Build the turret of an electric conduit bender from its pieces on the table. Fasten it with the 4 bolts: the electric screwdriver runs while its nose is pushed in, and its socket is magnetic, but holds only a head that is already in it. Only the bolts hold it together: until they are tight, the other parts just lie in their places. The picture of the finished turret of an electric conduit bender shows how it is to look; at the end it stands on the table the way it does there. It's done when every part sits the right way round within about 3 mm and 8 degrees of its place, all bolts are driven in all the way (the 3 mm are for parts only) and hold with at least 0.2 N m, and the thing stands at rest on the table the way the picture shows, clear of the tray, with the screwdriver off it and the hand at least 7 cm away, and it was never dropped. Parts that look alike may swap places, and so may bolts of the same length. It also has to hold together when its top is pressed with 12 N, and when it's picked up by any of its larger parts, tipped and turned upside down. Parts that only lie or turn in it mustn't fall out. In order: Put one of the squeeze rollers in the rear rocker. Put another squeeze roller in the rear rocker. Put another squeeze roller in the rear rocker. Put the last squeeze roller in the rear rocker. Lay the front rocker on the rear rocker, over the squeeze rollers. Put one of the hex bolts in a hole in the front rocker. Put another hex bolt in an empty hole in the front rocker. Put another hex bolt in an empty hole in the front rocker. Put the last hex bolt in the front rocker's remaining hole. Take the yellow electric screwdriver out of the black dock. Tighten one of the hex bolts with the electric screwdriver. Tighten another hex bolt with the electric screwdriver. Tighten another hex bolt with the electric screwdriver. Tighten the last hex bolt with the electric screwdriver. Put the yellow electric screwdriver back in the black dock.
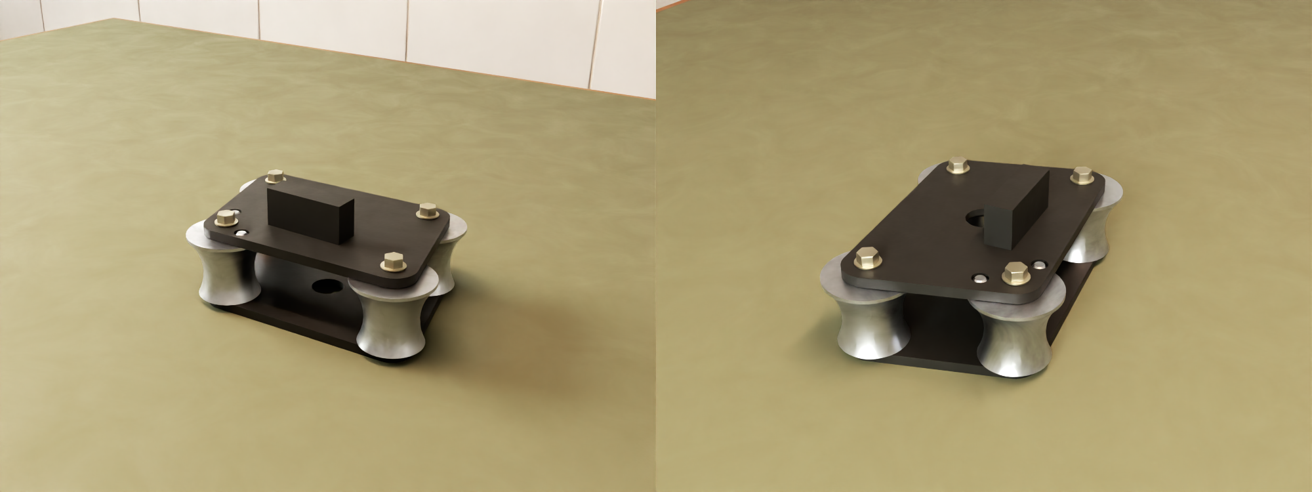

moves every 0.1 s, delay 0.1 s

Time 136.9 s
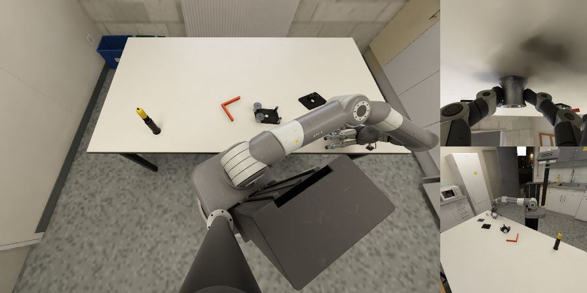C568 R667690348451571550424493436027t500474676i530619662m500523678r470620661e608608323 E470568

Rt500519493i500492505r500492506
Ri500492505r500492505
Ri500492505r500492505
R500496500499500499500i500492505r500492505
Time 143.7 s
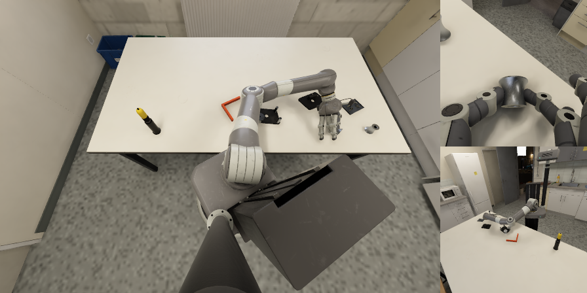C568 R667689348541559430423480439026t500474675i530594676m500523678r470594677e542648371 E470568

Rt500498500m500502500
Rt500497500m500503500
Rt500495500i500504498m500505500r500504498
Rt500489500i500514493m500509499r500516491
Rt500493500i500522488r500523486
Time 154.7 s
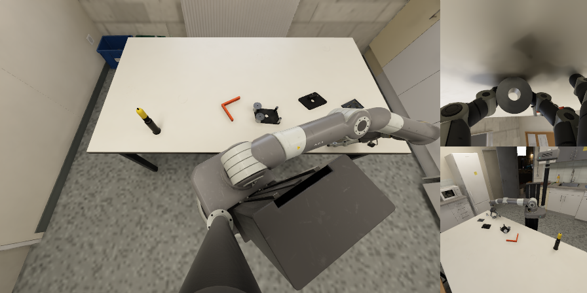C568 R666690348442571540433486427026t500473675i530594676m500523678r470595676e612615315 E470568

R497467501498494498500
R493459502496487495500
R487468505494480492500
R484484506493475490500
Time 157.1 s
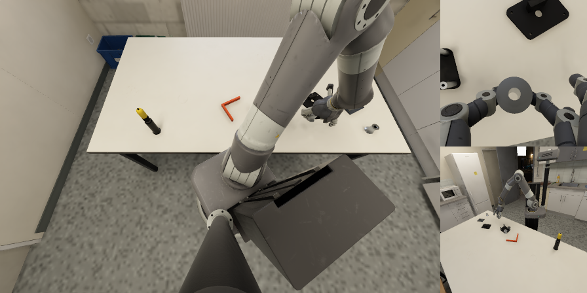C568 R622668358515593534598490484026t500474675i530594676m500523678r470595676e545532318 E470568

R461493506514474502500
R455493508513475503500
R454495509511478504500
R460500508509482505500
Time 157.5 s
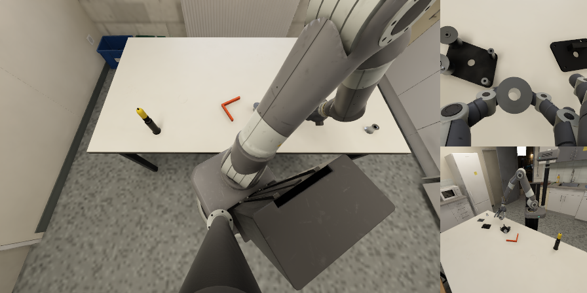C568 R603665362496585553597491521026t500474675i530594676m500523678r470595676e546528307 E470568

R469506506507486505500
R479513504504491504500
R487518503503495503500
R493520502502497502500
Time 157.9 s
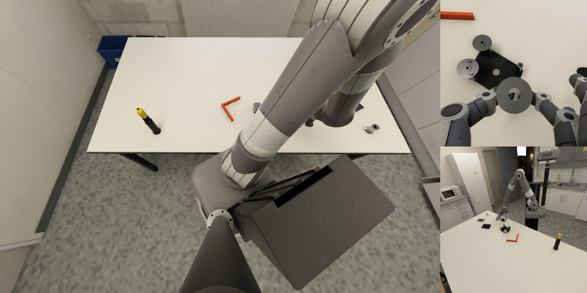C568 R589669364482580558592493538026t500474675i530594676m500523678r470595676e549529308 E470568

R497518501
R499515500
R500510500500500500500
hold
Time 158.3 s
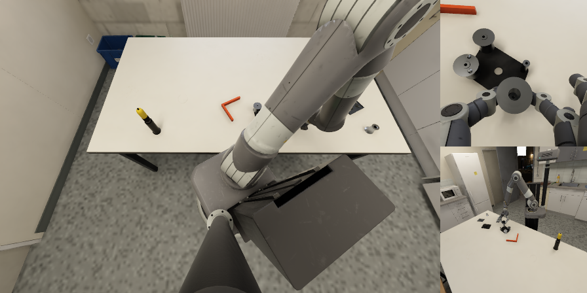C568 R588677365480578559591494540026t500474675i530594676m500523678r470595676e556534313 E470568

hold
hold
hold
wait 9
R501501500500500501500
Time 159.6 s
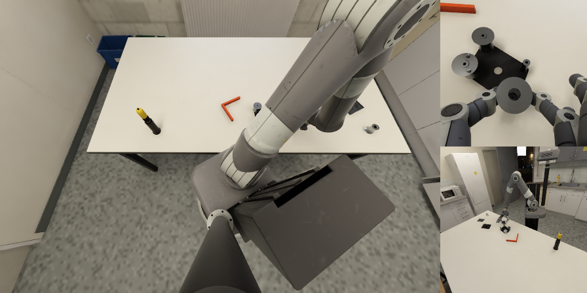C568 R588677365480579559591494540026t500474675i530594676m500523678r470595676e556534314 E470568

R502503501501500502500
R501504501
R500504500
R499504500
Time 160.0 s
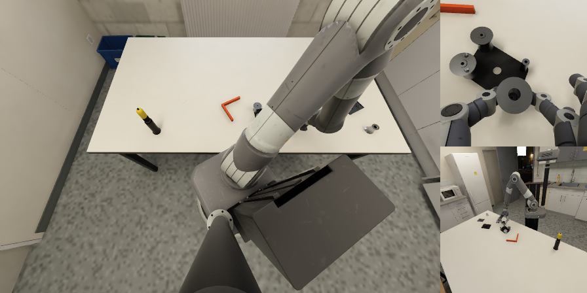C568 R588679365478578559592495540026t500474675i530594676m500523678r470595676e558536315 E470568

R500504500
R500504500
R500504499
R500505499
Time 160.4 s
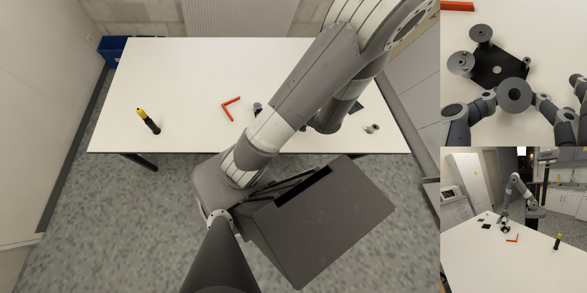C568 R588681366478578559592495540026t500474675i530594676m500523678r470595676e560537317 E470568

R500505500
R500504500
R500504499
R500504499
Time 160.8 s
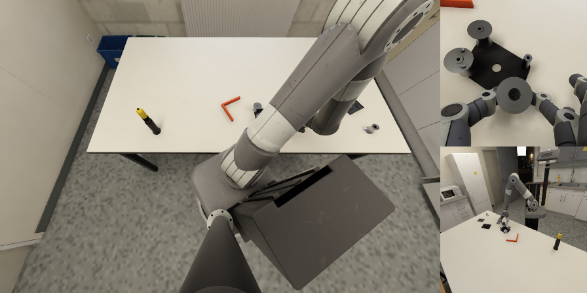C568 R588683365478578559592495540026t500474675i530594676m500523678r470595676e562538318 E470568

R500505500
R500505500
R500504500
R500504500
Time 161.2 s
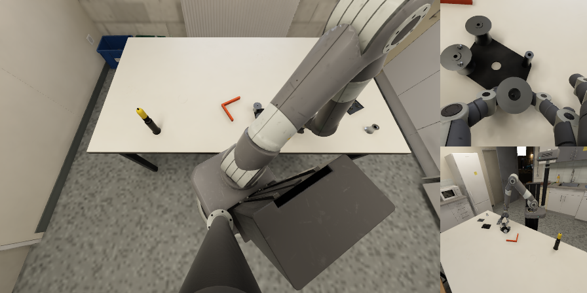C568 R588686365478578559592495540026t500474675i530594676m500523678r470595676e563540319 E470568

R500504500
R500505500
R499505499
R500504500
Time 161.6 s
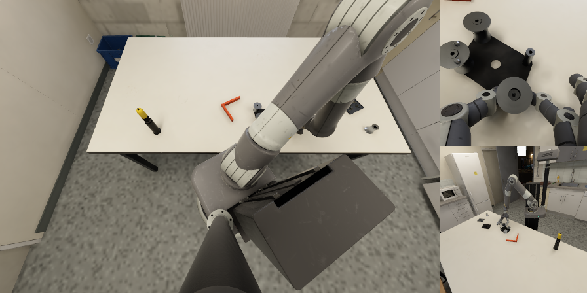C568 R588688365478578559592495540026t500474675i530594676m500523678r470595676e565542320 E470568

R500503500
R500499499
hold
R500499500
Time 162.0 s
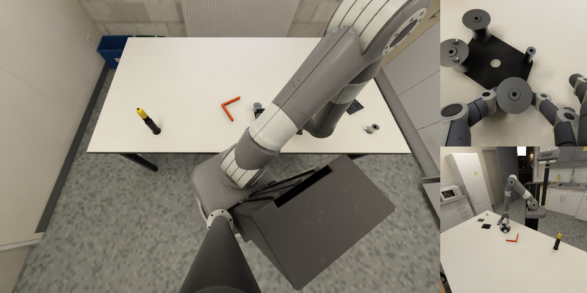C568 R588689365479578559592494540026t500474675i530594676m500523678r470595676e566542321 E470568

hold
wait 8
R499499500499500500500
R499499501498500497500
R498500500500500495500
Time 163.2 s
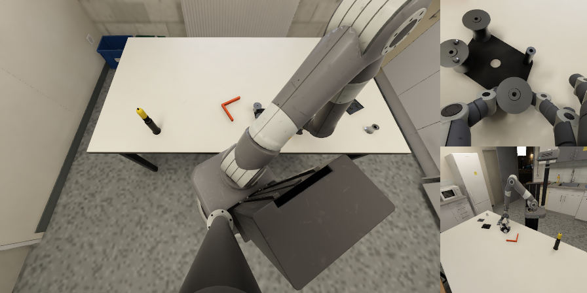C568 R588689365479578559592495540026t500474675i530594676m500523678r470595676e565542321 E470568

R499501498503500498500
R500501498505500502500
R502501499504500506500m500469487
R503501500500500507500
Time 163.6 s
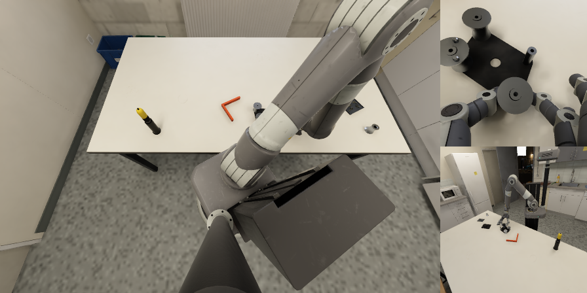C568 R588689365481577561591491540026t500474675i530594676m500523678r470595676e566542320 E470568

R502501501496500505500
R500500500501500499500t500519493
hold
hold
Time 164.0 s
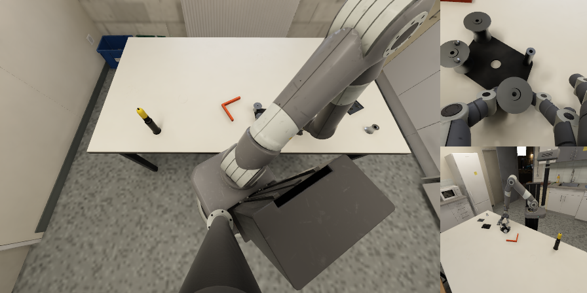C568 R589689365478576562592494540026t500474675i530594676m500523678r470595676e568543320 E470568

hold
hold
hold
hold
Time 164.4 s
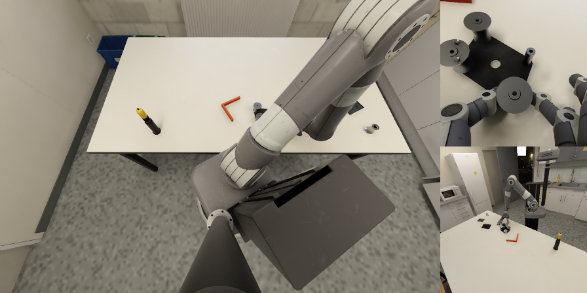C568 R588689365478575563592494540026t500474675i530594676m500523678r470595676e568543320 E470568

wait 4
R500500500t500514495m500477491
Rt500505499m500492498
Rt500499500m500501500
Rt500498500m500502500
Rt500497500m500503500
hold
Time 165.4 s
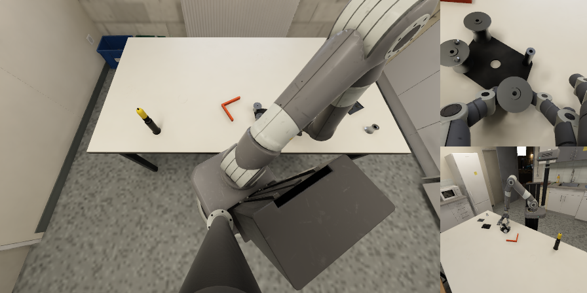C568 R588689365478575563592494540031t500471675i530594676m500525679r470595676e568543320 E470568

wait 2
Rt500498500i500504498m500504500r500504498
R500499500t500490500i500516492m500512499r500513494
R500498500i500520489r500525485
R500498500i500519488r500518488
